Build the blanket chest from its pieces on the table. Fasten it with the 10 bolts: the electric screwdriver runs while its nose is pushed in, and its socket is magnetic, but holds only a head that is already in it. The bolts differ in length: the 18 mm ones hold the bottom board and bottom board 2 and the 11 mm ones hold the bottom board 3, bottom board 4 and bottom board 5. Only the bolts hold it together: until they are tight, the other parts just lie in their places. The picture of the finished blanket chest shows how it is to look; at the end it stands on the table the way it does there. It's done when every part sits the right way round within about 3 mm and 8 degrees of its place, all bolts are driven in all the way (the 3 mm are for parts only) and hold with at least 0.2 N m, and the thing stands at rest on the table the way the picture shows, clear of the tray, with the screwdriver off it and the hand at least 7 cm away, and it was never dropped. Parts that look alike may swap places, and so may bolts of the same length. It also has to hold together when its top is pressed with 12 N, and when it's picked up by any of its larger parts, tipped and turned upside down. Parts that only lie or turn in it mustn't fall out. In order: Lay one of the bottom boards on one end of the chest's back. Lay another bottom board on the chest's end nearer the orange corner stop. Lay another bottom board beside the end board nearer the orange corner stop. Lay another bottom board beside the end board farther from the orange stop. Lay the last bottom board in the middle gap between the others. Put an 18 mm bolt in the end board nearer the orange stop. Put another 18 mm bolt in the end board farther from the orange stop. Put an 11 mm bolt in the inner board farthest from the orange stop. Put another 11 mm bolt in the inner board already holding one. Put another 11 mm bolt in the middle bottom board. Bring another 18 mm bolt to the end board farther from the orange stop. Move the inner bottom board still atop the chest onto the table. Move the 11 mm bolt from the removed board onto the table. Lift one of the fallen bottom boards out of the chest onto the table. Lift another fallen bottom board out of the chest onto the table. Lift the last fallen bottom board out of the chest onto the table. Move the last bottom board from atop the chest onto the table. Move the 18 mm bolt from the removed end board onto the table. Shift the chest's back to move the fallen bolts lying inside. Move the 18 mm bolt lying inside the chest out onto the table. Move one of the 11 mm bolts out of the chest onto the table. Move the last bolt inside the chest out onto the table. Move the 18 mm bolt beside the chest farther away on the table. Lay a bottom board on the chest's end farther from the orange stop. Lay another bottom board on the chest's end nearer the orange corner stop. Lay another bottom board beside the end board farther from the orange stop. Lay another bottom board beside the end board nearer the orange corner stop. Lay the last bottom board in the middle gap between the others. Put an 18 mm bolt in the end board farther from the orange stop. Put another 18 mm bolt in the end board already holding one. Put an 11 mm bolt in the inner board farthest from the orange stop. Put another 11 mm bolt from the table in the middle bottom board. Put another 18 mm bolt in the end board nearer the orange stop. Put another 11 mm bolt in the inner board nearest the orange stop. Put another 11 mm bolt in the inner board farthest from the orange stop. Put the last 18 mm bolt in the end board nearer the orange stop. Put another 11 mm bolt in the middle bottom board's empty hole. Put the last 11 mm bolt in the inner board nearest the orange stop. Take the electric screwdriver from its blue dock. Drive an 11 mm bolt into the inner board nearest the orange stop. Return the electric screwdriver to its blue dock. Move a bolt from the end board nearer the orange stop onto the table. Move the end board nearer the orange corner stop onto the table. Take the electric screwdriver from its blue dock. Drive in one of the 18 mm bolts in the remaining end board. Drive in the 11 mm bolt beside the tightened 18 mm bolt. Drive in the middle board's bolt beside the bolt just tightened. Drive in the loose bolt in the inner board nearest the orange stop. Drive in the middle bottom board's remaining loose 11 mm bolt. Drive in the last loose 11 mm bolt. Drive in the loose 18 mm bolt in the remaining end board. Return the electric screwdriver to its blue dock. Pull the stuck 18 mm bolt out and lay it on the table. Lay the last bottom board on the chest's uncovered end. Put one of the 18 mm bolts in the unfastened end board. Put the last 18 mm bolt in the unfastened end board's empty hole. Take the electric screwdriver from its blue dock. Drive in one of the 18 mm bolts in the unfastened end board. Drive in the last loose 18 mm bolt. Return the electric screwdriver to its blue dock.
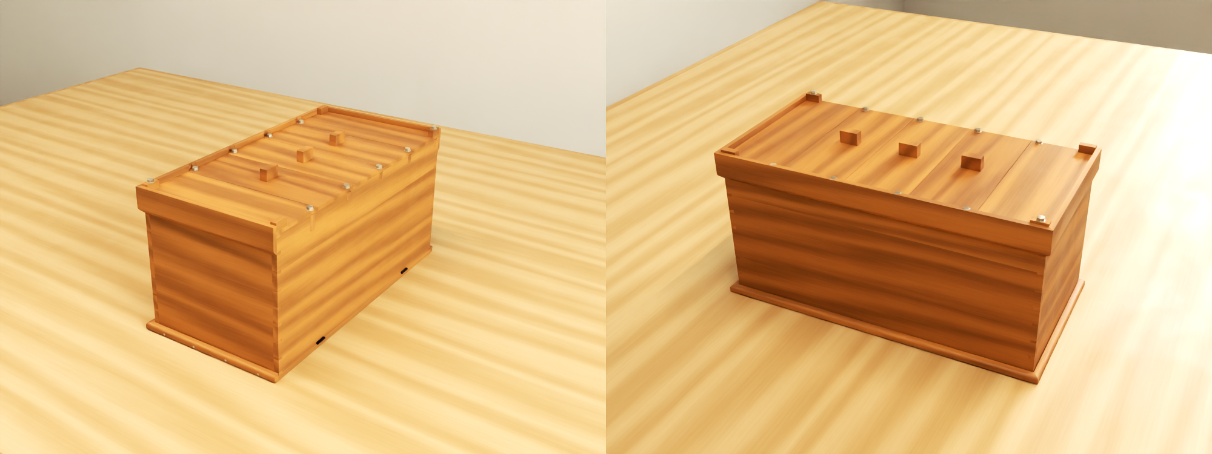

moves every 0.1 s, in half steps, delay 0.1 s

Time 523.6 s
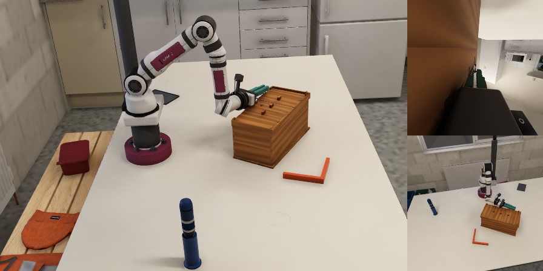C529 R544703693564510576424498564006

hold
hold
hold
hold
hold
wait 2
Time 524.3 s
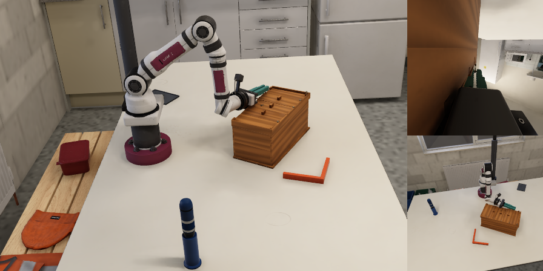C529 R544703693564510576424498564006

hold
hold
hold
hold
hold
R500502500500498500508
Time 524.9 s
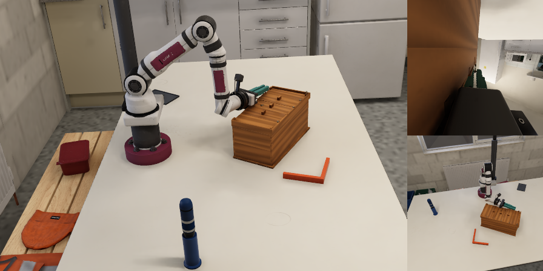C529 R544703693564510576424498564006

R500506500
R502508500
R502510500
R500508500500498498514
R500504500500498498506
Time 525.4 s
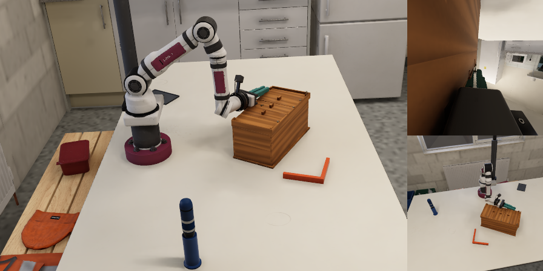C529 R544704693564510576424498565006

R500500500
R500494500
R500488502
R498480504496494496500
R492476508491488490510
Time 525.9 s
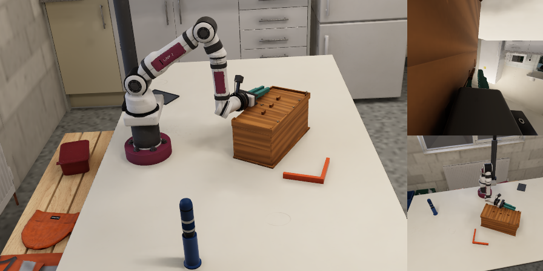C529 R544703693564510576424499564012

R483476513483482485500
R475480517477474477500
R467488522470468472500
R461496526468464468500
R459502528468462466500
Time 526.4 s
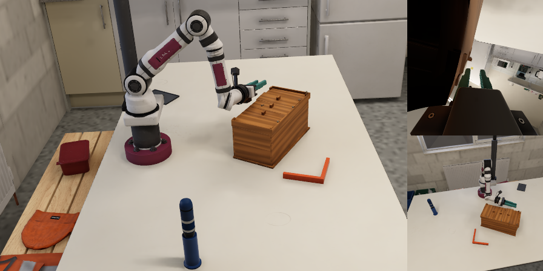C529 R538698697552515584415521548022

R460504530470460466500
R460504530470460468500
R458504530472460467500
R456504532474458465500
R454506533474458465500
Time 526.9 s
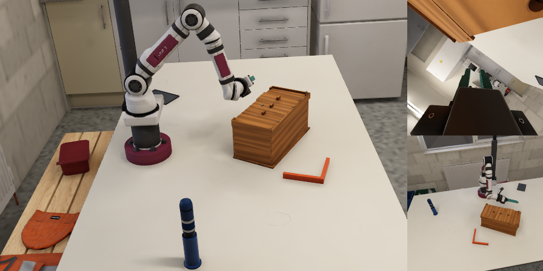C529 R528699704527527592417556508022

R453510529476458467500
R455510526478456467500
R457510526480454467500
R457510528480454467500
R456512530482454467500
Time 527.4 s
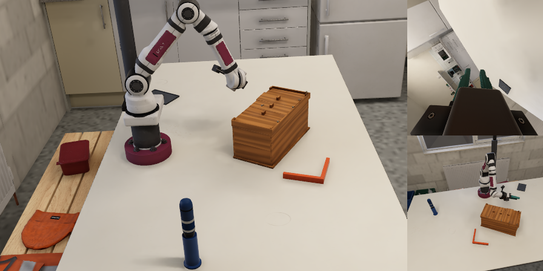C529 R516702712502542591443575466022

R456512532484454467500
R458512530486452467500
R457512528486452469500
R455512526486452469500
R453510527488452469500
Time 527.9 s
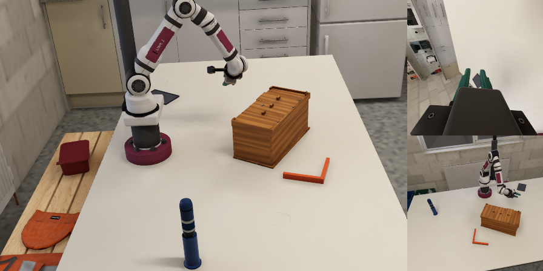C529 R504705720480558579488579440022

R453512527492450468500
R455514526492450470500
R457514524492448470500
R457514524494448472500
R457516522496448472500
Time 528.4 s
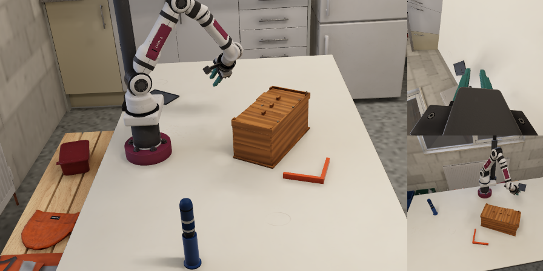C529 R493709726467572561538569439022

R457516522496448472500
R459516522496448472500
R461516522499448474500
R463516522501448474500
R465514524501448474500
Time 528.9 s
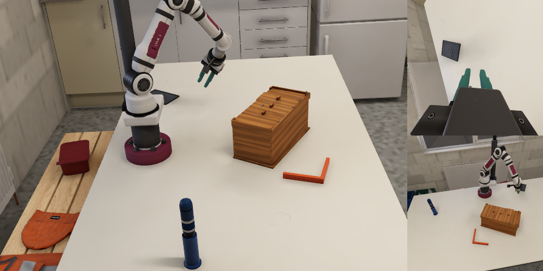C529 R482713732462583541577553465022

R463514526501446476500
R463514528501446476500
R465514528501446476500
R467514528503446478500
R467514528503446478500
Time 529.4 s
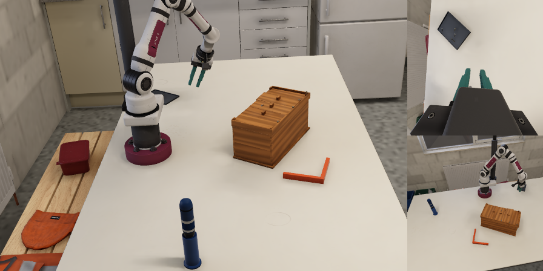C529 R473717739466591523594533508022

R465516526505446478500
R465514524505446480500
R465514526505446480500
R467516528505446480500
R469516528505444480500
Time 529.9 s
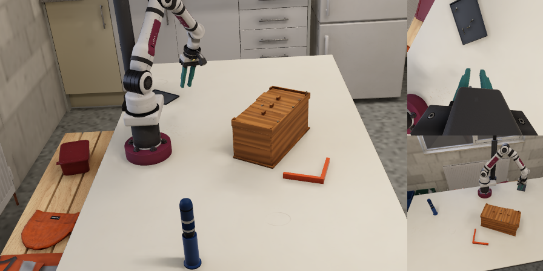C529 R464721746477597512583514554022

R469516528505444480500
R469516528505446482500
R467518528505446482500
R470518530505444482500
R470516530505444482500
